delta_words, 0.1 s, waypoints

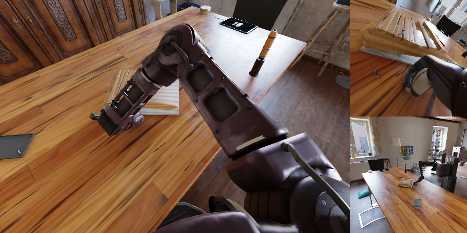R -180 519 352, -19 98 8, 39 0 92, 0, tips 15 34 89, 16 45 91, 6 38 55, -8 35 49, -18 35 44. Base. Head -24 53. Camera 516, 0 80 60, 100 0 0

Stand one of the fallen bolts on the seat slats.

R up 25 cw 1t500502499i500499499m500500500r500500500l500500500 B500500499 E501500
